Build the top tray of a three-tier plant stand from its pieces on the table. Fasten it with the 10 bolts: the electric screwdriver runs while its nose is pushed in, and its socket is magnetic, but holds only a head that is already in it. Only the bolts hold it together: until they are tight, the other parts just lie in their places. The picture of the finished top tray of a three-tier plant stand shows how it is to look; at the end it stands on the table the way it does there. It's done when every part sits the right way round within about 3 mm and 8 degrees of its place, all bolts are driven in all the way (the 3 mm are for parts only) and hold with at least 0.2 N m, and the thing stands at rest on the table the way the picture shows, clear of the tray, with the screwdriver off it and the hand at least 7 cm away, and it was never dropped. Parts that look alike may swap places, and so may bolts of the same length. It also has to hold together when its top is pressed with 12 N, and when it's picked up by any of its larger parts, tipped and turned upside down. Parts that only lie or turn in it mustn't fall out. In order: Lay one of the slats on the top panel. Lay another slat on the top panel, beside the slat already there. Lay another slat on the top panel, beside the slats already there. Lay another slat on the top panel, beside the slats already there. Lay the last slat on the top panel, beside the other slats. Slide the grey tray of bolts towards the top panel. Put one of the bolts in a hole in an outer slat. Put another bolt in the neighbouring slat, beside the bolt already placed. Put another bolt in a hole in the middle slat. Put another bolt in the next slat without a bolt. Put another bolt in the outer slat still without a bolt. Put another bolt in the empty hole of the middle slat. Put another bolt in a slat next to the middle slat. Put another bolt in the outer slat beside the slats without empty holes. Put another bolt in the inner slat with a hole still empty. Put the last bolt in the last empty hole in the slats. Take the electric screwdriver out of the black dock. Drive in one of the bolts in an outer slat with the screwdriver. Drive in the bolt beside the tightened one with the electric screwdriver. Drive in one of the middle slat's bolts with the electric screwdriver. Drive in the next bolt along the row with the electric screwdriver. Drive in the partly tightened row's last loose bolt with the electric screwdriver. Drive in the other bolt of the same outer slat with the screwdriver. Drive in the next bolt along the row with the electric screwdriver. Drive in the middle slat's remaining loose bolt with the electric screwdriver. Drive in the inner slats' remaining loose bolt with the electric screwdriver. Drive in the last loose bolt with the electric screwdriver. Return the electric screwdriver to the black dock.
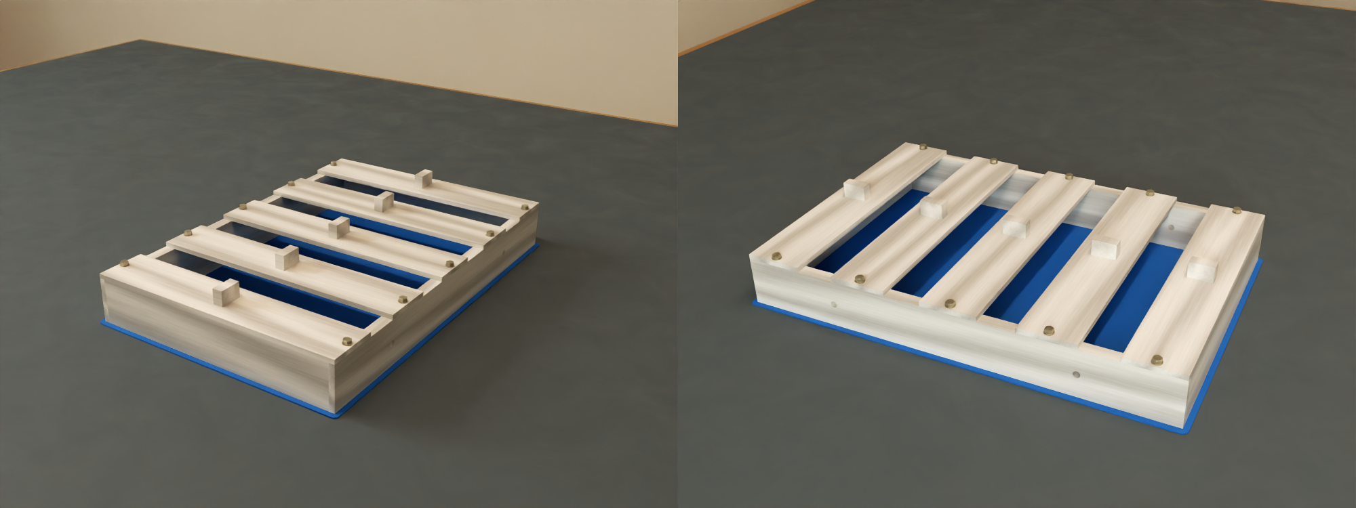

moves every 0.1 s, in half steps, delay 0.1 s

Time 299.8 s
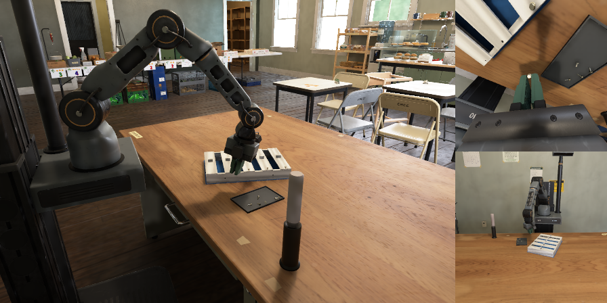C522 R504608467478597501591521465006e459498460

R493496540540470479500
R494500538536472481500
R493504537535474483500
R491512532532476484500
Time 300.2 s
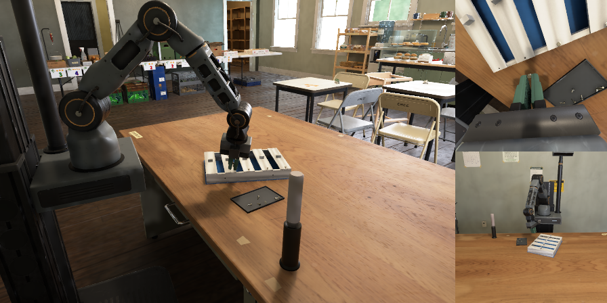C522 R502608476490596525599512491006e455494458

R494518527529478484500
R496522519523484488500
R497524510514490492500
R495524504507494495500
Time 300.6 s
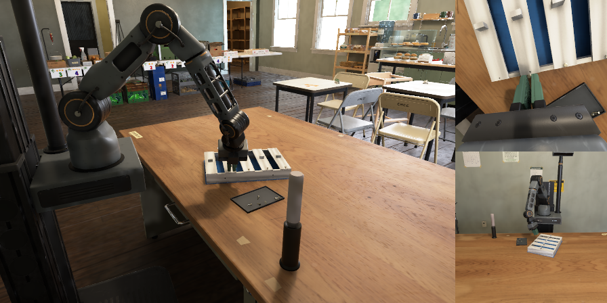C522 R501612481495591542600503506006e457495457

R499518502
R500512500
hold
hold
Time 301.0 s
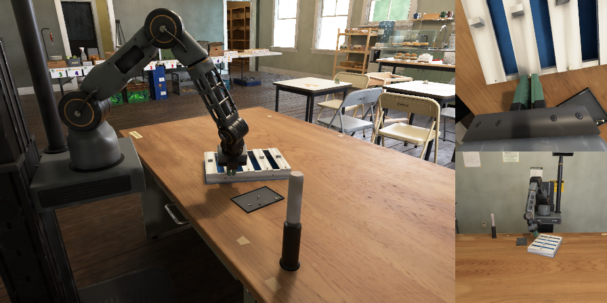C522 R501615481495590544600501508006e459498456

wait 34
R498502499
R499504497
R501504498
R502504501
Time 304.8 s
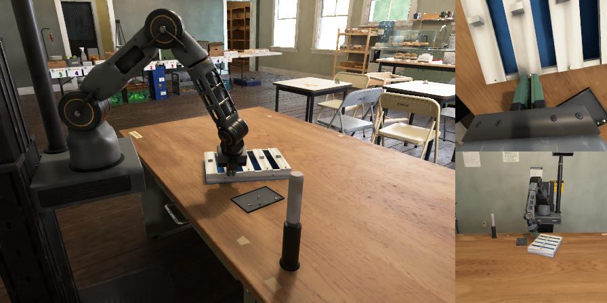C522 R501616481495590544600501508006e460498456

hold
hold
R499502502
R497502501
R498502499
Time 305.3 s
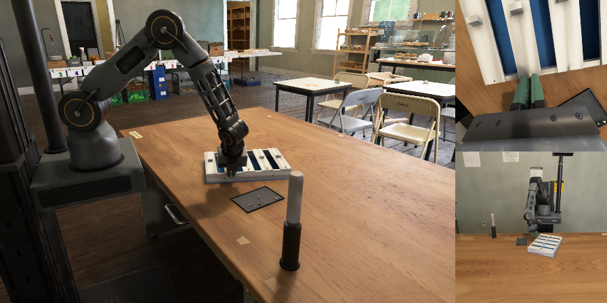C522 R501616481495590544600501508006e460499456

hold
R501502498
hold
hold
